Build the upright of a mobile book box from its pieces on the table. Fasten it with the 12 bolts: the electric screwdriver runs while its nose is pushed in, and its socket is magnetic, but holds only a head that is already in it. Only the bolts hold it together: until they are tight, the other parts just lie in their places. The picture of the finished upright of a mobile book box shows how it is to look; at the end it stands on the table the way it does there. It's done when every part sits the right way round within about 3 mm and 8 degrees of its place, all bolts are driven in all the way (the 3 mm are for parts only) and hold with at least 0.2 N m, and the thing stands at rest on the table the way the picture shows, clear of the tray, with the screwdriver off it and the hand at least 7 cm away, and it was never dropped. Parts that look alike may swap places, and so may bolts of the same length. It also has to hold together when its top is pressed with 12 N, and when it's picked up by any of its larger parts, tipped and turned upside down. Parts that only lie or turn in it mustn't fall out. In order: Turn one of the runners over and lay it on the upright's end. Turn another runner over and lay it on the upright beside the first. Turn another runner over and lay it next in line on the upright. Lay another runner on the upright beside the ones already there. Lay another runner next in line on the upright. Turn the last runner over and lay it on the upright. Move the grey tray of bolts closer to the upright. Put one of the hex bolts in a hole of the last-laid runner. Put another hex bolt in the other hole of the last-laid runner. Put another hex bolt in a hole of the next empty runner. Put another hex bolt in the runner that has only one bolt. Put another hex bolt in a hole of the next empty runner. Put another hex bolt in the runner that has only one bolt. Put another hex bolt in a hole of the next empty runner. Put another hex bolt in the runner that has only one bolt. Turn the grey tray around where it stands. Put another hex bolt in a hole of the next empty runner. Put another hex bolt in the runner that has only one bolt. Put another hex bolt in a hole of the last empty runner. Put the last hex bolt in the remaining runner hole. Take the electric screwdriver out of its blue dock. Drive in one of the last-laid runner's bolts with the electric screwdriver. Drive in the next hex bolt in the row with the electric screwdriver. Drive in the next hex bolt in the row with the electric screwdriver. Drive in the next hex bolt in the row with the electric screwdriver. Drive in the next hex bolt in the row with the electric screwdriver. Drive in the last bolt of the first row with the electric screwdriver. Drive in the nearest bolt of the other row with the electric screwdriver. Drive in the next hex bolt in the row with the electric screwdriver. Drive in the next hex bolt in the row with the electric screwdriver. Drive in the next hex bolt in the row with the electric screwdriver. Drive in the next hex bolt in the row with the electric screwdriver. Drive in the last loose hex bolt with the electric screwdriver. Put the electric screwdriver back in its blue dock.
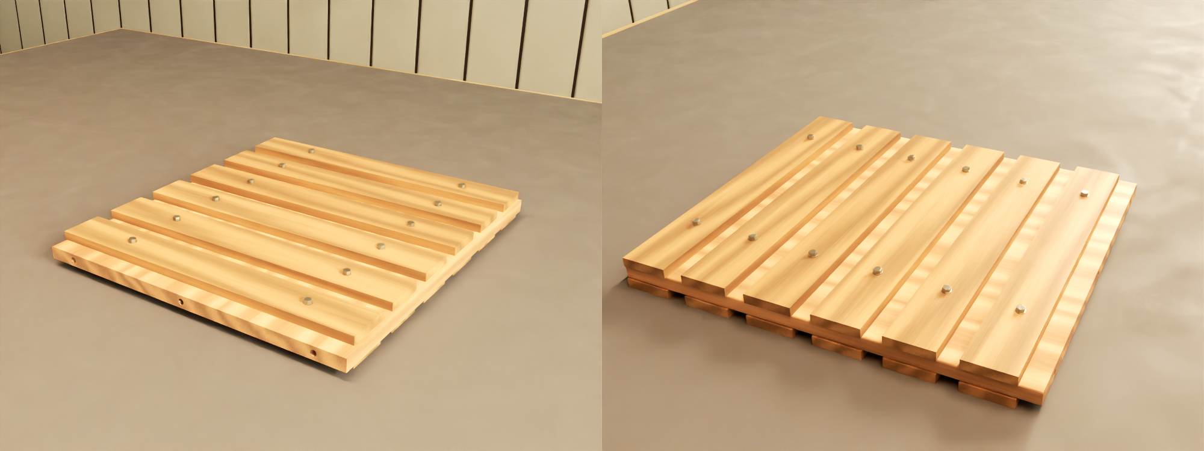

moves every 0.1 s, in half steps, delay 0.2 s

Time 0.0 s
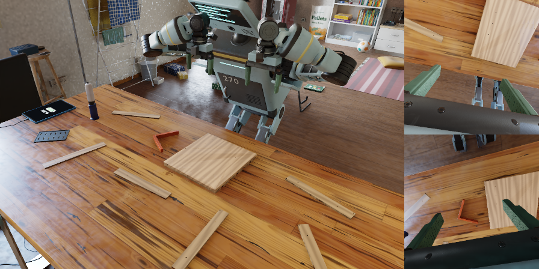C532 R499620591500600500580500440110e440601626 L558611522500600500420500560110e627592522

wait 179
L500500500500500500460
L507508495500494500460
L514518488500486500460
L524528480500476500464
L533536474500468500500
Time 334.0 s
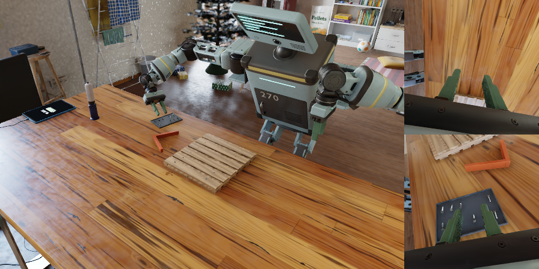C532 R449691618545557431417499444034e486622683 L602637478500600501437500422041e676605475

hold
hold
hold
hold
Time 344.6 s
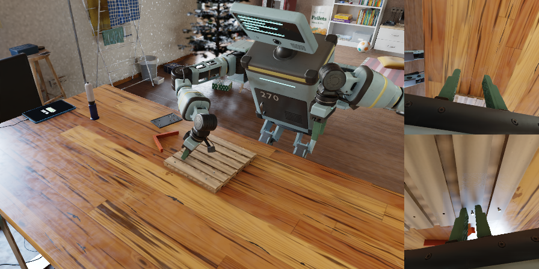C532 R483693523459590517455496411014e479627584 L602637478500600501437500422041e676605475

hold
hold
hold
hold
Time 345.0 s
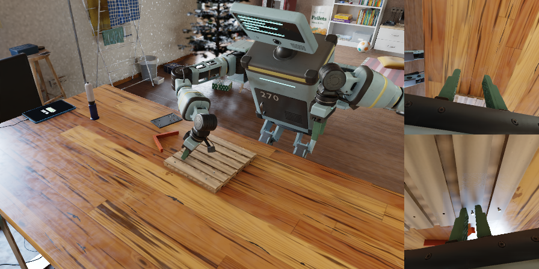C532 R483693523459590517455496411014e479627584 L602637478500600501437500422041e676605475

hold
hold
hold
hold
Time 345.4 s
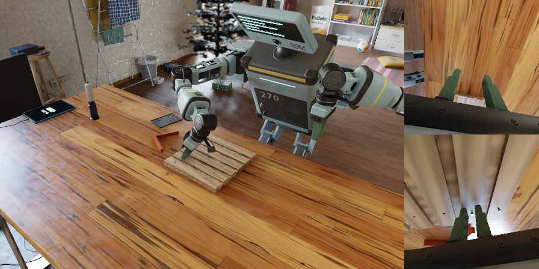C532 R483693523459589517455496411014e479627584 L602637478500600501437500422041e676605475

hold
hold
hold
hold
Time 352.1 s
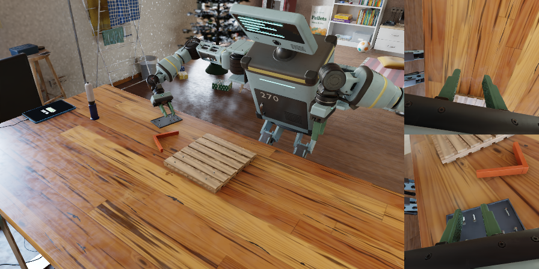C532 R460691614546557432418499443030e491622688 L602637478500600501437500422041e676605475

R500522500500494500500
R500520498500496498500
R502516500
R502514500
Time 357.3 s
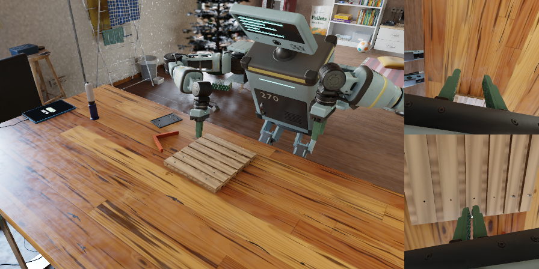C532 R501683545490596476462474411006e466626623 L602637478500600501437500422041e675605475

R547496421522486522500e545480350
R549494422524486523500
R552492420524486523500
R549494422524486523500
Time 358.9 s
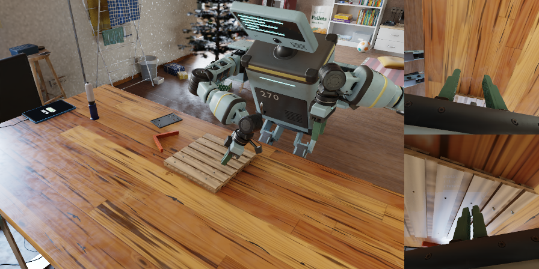C532 R524688507457590508489503401006e501621561 L602637478500600501437500422041e676604476

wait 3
R500502500
R500506500
R500510500
R500512500
R500510500
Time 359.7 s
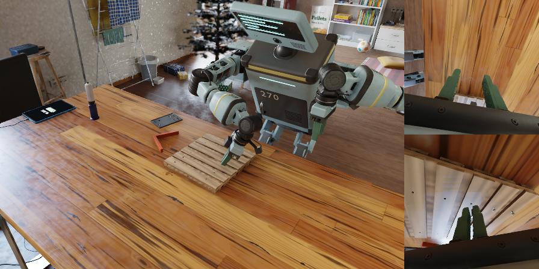C532 R524689507457590508488503401006e501622561 L602637478500600501437500422041e676604476

R500510500
R500508500
R500506500
R500504500
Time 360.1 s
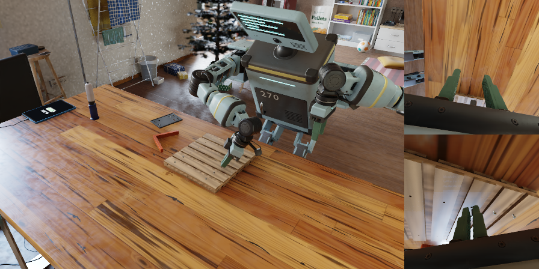C532 R524691507457590508488503401006e501623561 L602637478500600501437500422041e676604476

hold
R500502500
R500504500
hold
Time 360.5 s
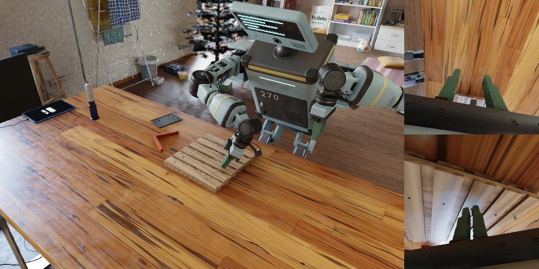C532 R524692507457590508488503401006e501623561 L602637478500600501437500422041e676604476

R500506500
R500508500
R500500500
hold
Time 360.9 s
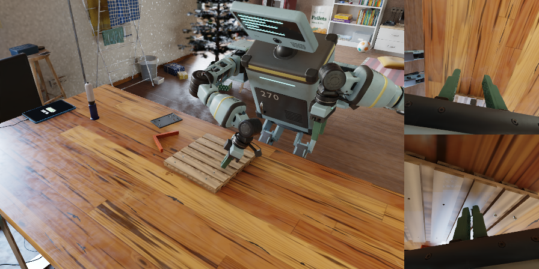C532 R524692507456590508488503401006e501624560 L602637478500600501437500422041e676604476

hold
hold
hold
hold
hold
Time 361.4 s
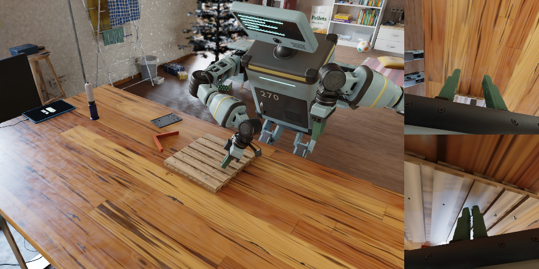C532 R524692507457590508488503401006e501624560 L602637478500600501437500422041e676604476

hold
R500498502
R502496502
hold
R500500498
R500502498
R500504500
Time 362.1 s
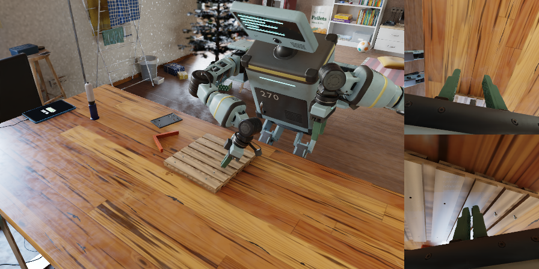C532 R525692507457590508488503401006e501623561 L602637478500600501437500422041e676604476

R500504500
R500504500
R500506500
R500506500
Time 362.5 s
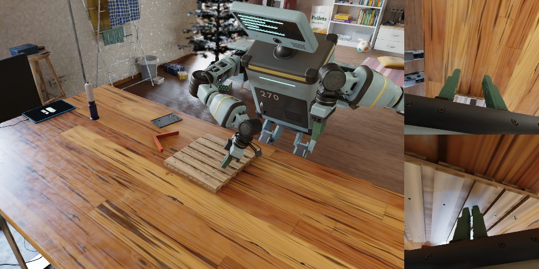C532 R525692507457590508488503401006e501624560 L602637478500600501437500422041e676604476

hold
hold
hold
hold
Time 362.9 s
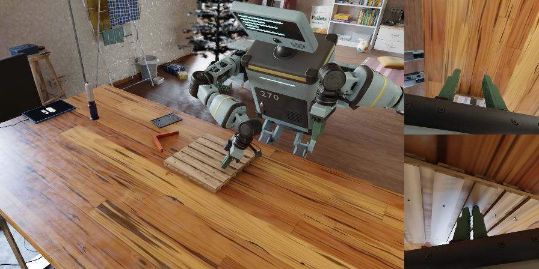C532 R525693507457590508488503401006e501624560 L602637478500600501437500422041e676604476

hold
R500502500500500500514
R500502500500500500508
hold
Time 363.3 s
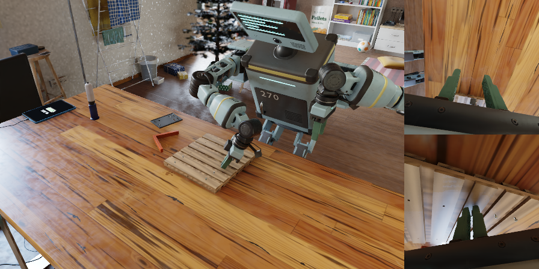C532 R525693507457590508488503401007e501624560 L602637478500600501437500422041e676604476

hold
hold
hold
hold
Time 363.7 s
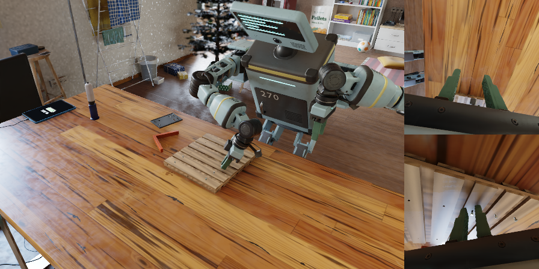C532 R525693507457590508488503401014e501624560 L602637478500600501437500422041e676604476

hold
hold
hold
hold
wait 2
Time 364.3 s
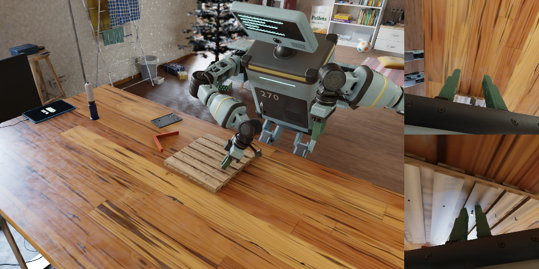C532 R525693507457590508488503401014e501624560 L602637478500600501437500422041e676604476

hold
hold
hold
R500490500
R500466500
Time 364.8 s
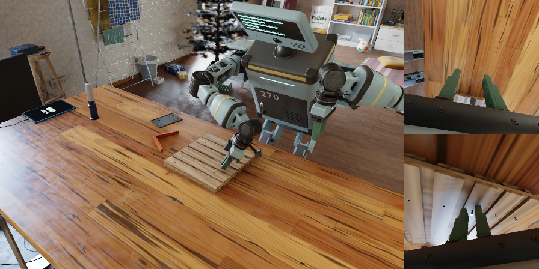C532 R525693507457590508488503401014e501624560 L602637478500600501437500422041e676604476

R494446509500500498520
R487438526503502494500
R480452543508506487500
R477474555513510476500
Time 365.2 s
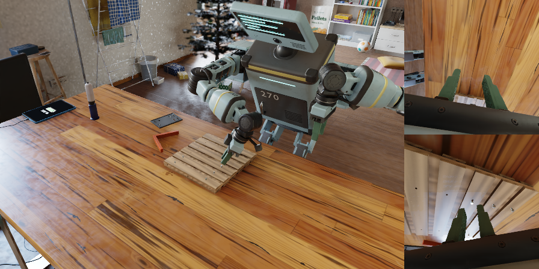C532 R523683509459591509488504401034e498618563 L602637478500600501437500422041e676604476

R473494566518512471500
R468504573518512471500
R465506579518512469500
R465504579518512469500
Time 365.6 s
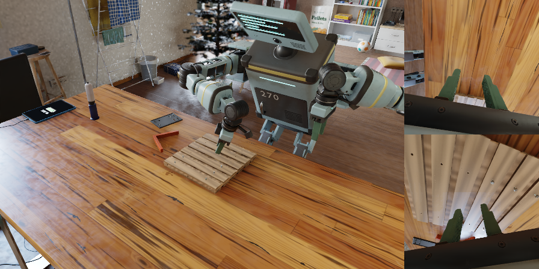C532 R518680523478595521482518403034e486619574 L602637478500600501437500422041e676604476

R465502579514512468500
R465502577508514469500
R466504575502516470500
R466504573498518469500
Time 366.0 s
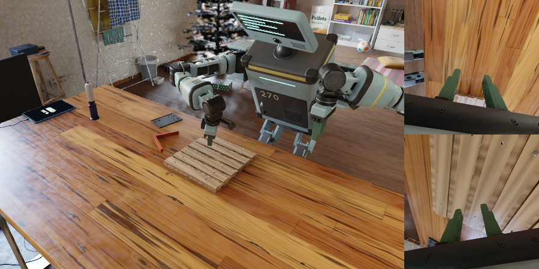C532 R510681540503595531479531407034e474623592 L602637478500600501437500422041e676604476

R466502571496518467500
R466502571496518467500e477508610
R466502571496518469500
R464500571495520471500
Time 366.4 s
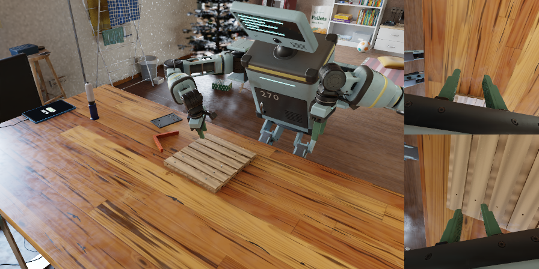C532 R503681556530592527475534409034e467627616 L602637478500600501437500422041e676604476

R464500571491520474500
R463502568486522479500
R463502566481524482500
R463500564481526482500
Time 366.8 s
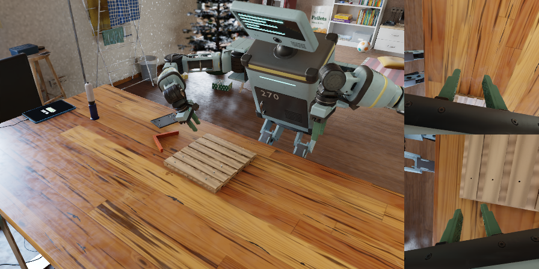C532 R495681571551585513468533411034e467628641 L602637478500600501437500422041e676604476

R462500564481526482500
R462500564481524482500
R462500564481524484500
R460500562480526486500
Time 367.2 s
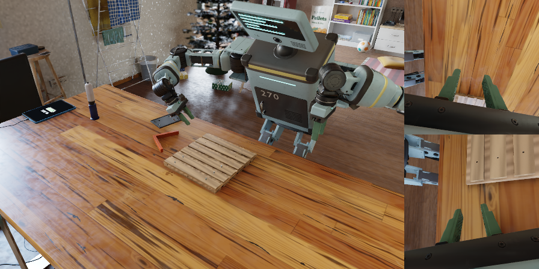C532 R487681585562578490455525414034e473625664 L602637478500600501437500422041e676604476

R460500560479528492500
R460500560478528498500e550480570
R461500558480530500500
R459500557480530500500
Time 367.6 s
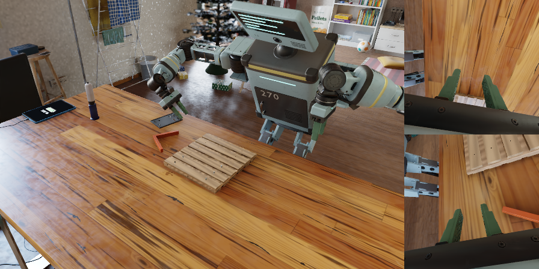C532 R477682600561570462437514423034e483619680 L602637478500600501437501422041e676605476

R460500551478530500500e544484547
R468506543478530500500
R468512539480526500500
R471524543486520499500
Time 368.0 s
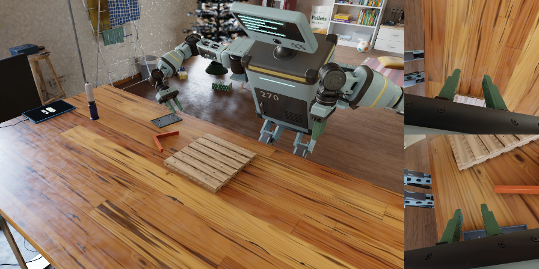C532 R470681609551562441423503436034e493616690 L602636478500600500437500422041e676604476

R475532536492512500500
R486542522
R495536507
R500518502500500500500
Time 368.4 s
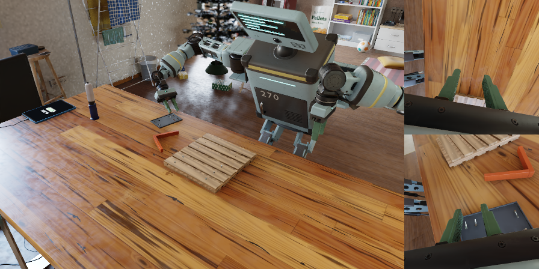C532 R465688617545558432417499444034e494617692 L602637478500600501437500422041e676604476

hold
hold
R500500500
hold
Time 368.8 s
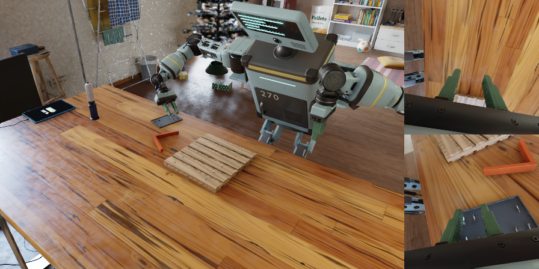C532 R464691617545558432417499444034e493617691 L602637478500600501437500422041e676604476

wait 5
R500502500500502500478
R500512500500504498500
R502522500500504498500
R500524500500504500500
R500520500500504500500
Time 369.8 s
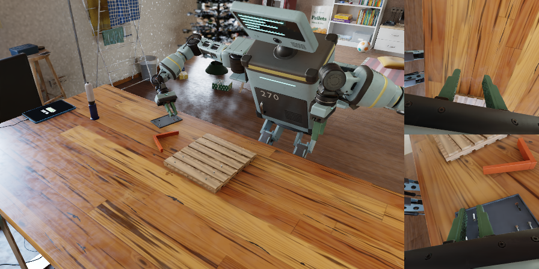C532 R465693617544557431416499446012e493617690 L602637478500600501437500422041e676604476

R500516500
R500514500
R500510500
R500508500
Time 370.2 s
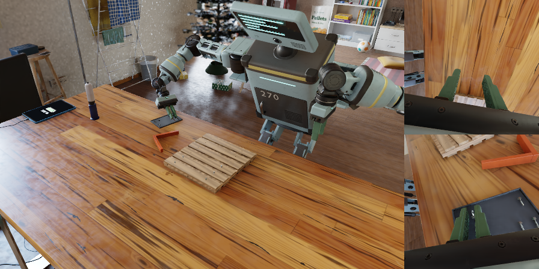C532 R465697617543557430415499447012e492618689 L602637478500600501437500422041e676604476

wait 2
R500504500
hold
R502504500502500500488
hold
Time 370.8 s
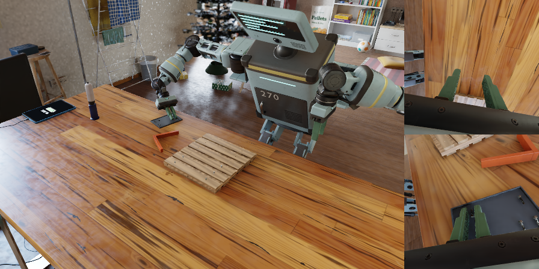C532 R465698617543557430415499447012e491618689 L602637478500600501437500422041e676604476

R500504500
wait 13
R500504500500500500500
hold
hold
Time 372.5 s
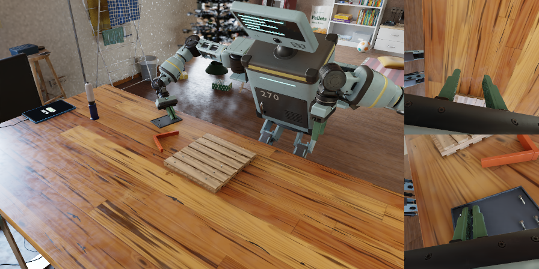C532 R465698617543557430415500447006e491618689 L602637478500600501437500422041e676604476

R500490500
R500468500
R504444489
R511434472499498504500e525490521
